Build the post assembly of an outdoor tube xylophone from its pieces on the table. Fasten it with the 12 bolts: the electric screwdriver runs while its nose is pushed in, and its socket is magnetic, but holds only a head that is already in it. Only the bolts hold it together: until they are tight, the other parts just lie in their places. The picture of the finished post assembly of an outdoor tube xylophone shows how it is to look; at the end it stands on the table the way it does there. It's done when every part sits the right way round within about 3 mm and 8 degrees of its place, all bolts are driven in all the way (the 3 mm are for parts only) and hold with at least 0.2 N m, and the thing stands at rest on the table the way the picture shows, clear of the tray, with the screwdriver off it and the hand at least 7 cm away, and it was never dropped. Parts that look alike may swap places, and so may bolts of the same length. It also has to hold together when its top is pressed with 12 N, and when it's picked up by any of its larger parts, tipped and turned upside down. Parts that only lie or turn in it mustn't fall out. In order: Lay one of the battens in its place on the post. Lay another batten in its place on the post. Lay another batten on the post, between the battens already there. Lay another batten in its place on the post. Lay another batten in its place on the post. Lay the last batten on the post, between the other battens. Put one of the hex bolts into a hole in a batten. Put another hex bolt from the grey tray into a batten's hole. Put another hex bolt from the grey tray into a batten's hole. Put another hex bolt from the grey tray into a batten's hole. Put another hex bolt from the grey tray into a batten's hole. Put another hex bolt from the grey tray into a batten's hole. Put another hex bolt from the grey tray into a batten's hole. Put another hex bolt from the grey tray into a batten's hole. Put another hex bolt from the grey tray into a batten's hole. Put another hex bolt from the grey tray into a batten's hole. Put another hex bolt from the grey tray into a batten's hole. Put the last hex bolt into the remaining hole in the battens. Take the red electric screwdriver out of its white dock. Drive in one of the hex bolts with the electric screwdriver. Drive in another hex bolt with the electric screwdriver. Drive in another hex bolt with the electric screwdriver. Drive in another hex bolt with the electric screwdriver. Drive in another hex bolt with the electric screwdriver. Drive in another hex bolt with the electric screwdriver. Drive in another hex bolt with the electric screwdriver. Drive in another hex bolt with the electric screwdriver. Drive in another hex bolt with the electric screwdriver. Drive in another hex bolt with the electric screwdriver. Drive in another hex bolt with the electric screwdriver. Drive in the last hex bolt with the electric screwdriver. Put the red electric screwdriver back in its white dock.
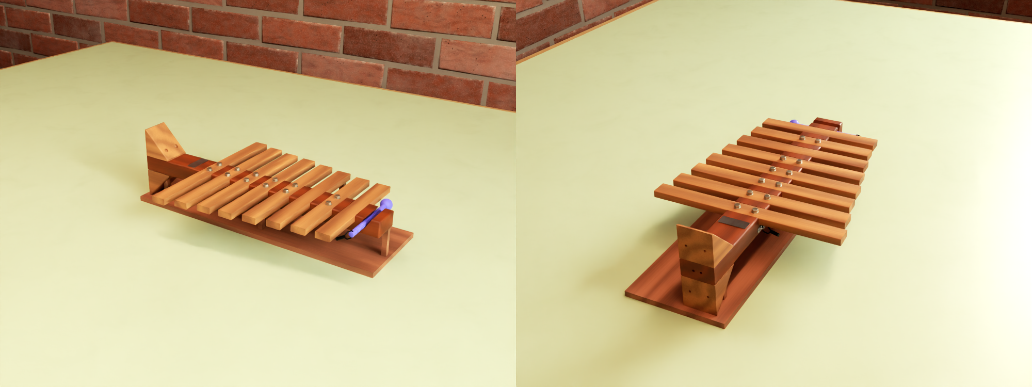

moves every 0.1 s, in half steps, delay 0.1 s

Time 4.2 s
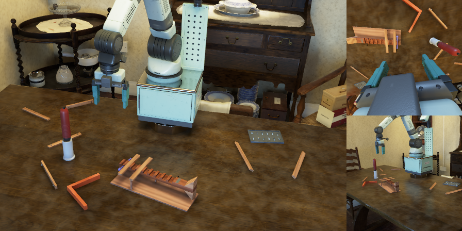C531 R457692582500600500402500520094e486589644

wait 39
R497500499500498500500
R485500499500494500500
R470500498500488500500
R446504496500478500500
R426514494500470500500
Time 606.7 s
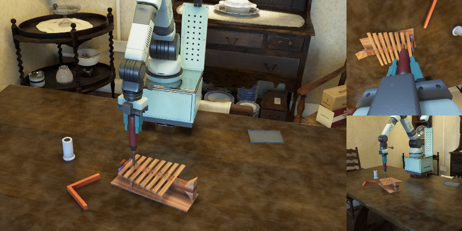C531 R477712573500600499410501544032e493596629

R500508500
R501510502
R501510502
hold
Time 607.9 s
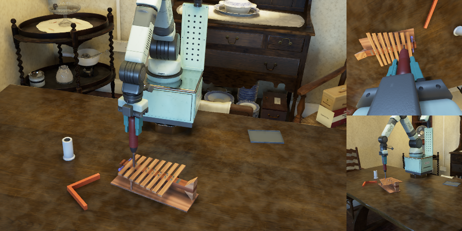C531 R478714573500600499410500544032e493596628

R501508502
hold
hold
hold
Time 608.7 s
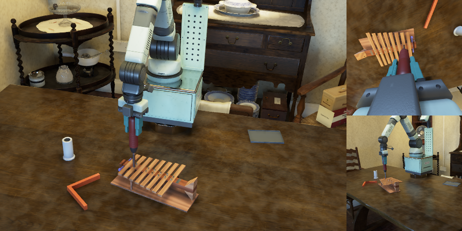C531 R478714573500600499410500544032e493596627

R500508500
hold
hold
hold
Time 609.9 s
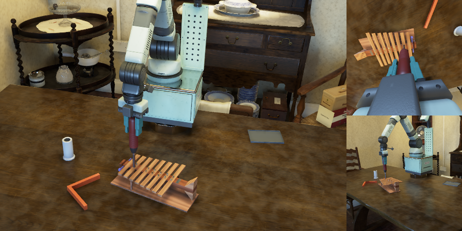C531 R478714573500600499410500544032e493597627

hold
hold
hold
hold
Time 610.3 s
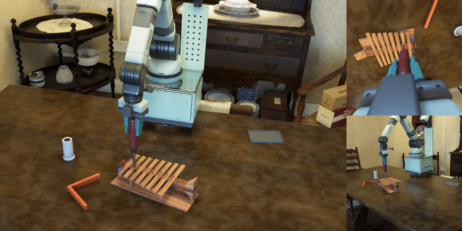C531 R478715573500600499410500544032e493597627

R500506500
hold
hold
hold
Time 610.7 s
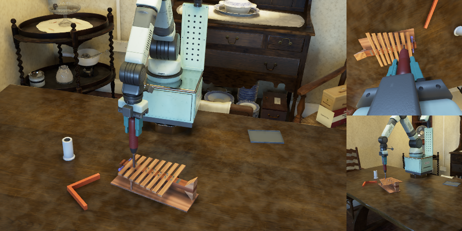C531 R478715573500600499410500544032e493597627

R502508499
hold
hold
R501506502
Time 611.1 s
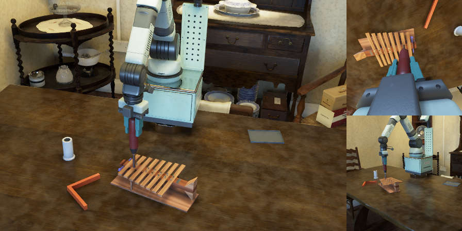C531 R478715573500600500410500544032e493597627

hold
hold
hold
R501506502
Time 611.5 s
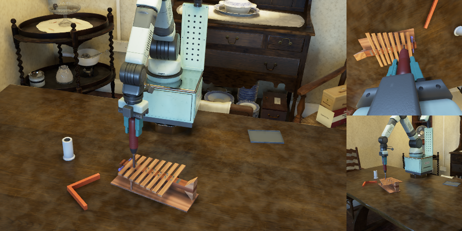C531 R478715573500600499410500544032e493597627

hold
hold
hold
R501508502
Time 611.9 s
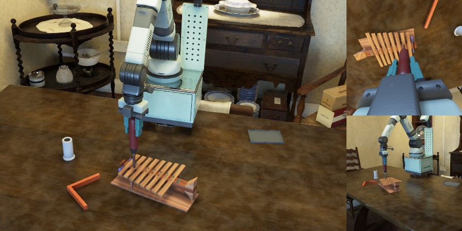C531 R478715573500600499410500543032e493597627

hold
hold
hold
hold
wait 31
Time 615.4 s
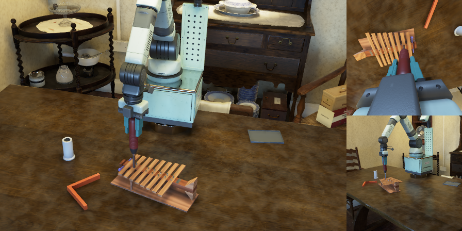C531 R478715573500600499410500544032e493597627

hold
hold
hold
hold
hold
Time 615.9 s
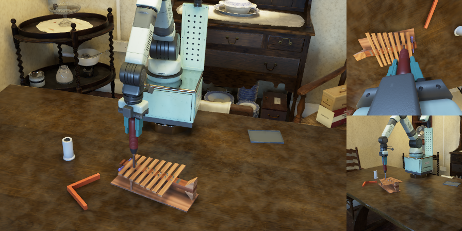C531 R478715573500600499410500544032e493597627

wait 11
R500506500
R506504498501500504500
R515504495505500509500
R528506488508500518500
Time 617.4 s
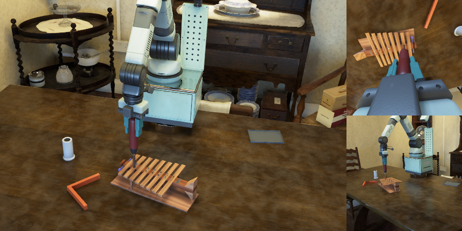C531 R478715573499600500410499544032e494597627

R539508484513500525500
R546512480514500529500
R546516480514500529500
R544518480514500529500
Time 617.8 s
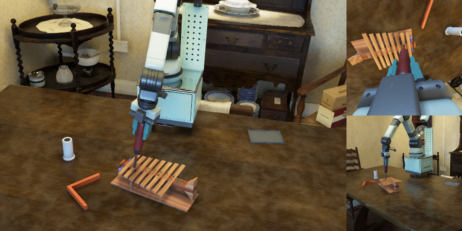C531 R485715569481598508412479543032e507601621

R539518484513500525500
R528514488510500516500
R515508495505500507500
R506498500
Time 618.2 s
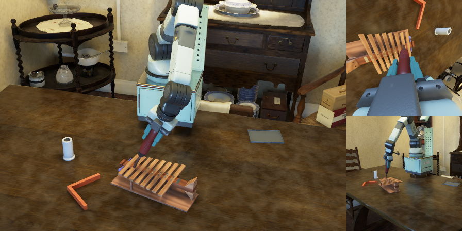C531 R493718566461590518419457539032e522609615

R501488502
R492478507497500491500
R477474514492500482500
R462474524486502471500
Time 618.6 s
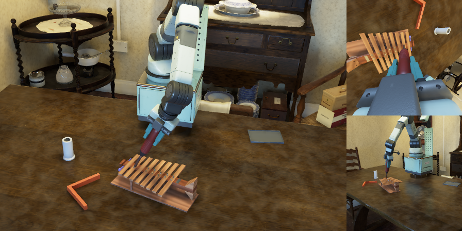C531 R493716566462591517418459539032e521608616

R450478532482500460500
R448480533481500458500
R449482530481500462500
R467490522487500475500
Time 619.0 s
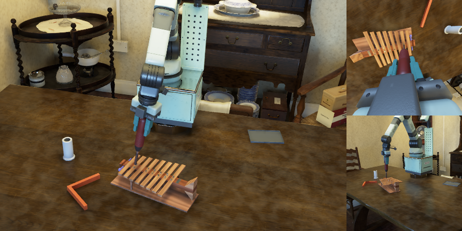C531 R483712572488599505411487543032e503597626

R481496513494500487500
R495500504
hold
hold
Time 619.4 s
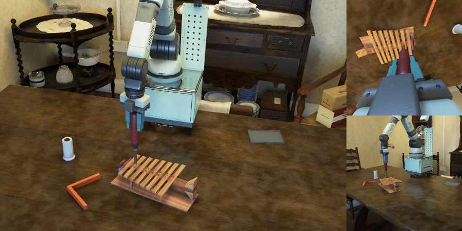C531 R479711575500600499410500543032e495594631

hold
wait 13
R501498502
R503500508
R504500511
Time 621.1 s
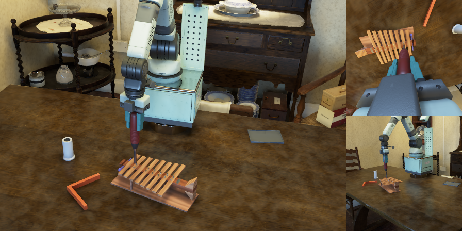C531 R479711575500600499410500544032e495594631

R504502511
R503502508
hold
hold
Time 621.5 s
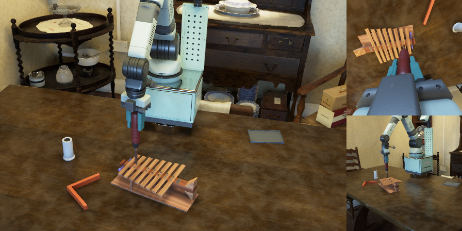C531 R479712577500600499410500544032e495594631

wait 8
R500500500
hold
R503504501
R503506501
R503506501
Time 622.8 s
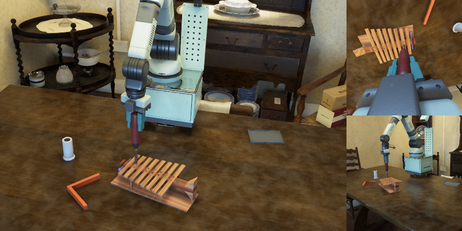C531 R479712577500600499410500544032e495594631

R501508502
hold
R501506502
hold
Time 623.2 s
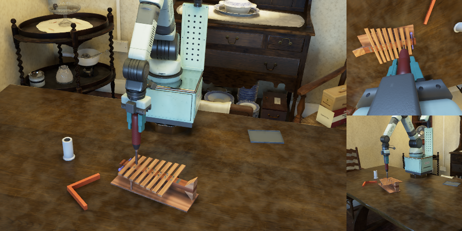C531 R480713577500600499410500544032e495594631

hold
R501506502
R501508502
hold
R501508502
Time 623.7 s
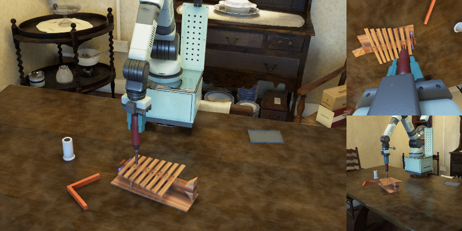C531 R480714577500600499410500544032e495594630

hold
R501508502
hold
hold
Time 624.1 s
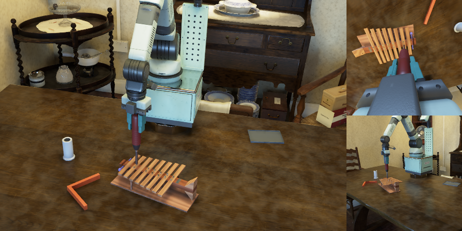C531 R480714577500600499410500544032e495595630

R501508502
hold
hold
hold
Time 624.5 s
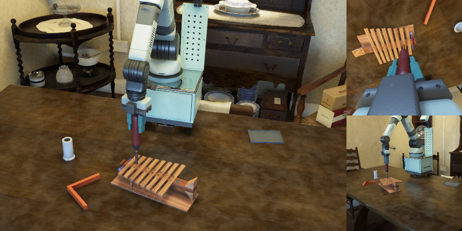C531 R480714577499600499410500543032e495595630

R503508501
hold
hold
hold
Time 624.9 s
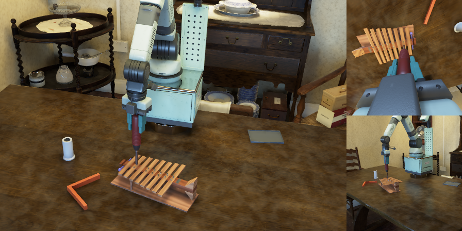C531 R480714577499600499410500543032e496595630

hold
hold
hold
hold
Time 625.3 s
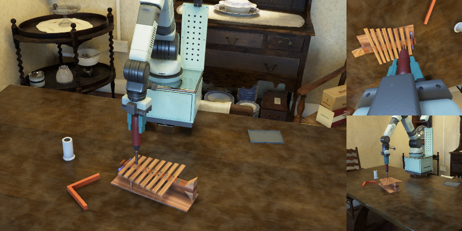C531 R480714577499600499410500544032e496595630

hold
R501508502
hold
hold
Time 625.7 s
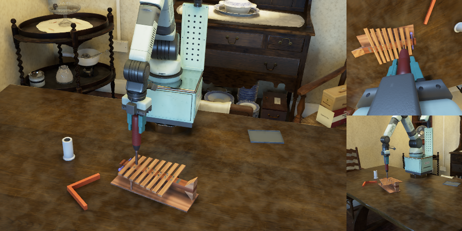C531 R480714577499600499410500543032e496595630

hold
hold
hold
hold
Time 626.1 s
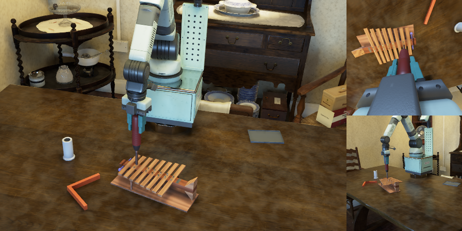C531 R480714577499600499410500544032e495595630

hold
R501508502
hold
hold
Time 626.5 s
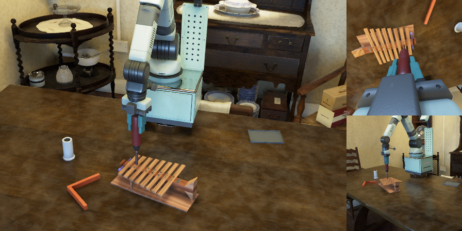C531 R480715577499600499410500543032e495595630

hold
R501508502
hold
hold
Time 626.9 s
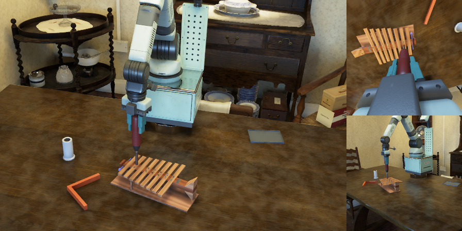C531 R480715577499600499410500543032e495595630

hold
hold
hold
hold
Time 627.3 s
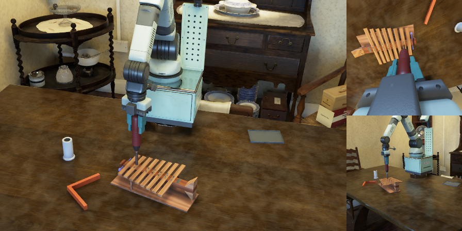C531 R480715577499600499410500543032e495595630

hold
hold
R503508501
hold
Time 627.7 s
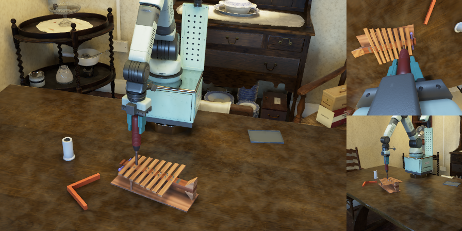C531 R480715577499600499410500543032e495595629

hold
hold
hold
hold
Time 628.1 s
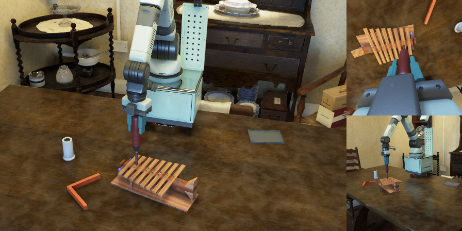C531 R480715577499600499410500543032e495595629

hold
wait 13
R506504500503500501500
R515504495505500509500
R528506488510500516500
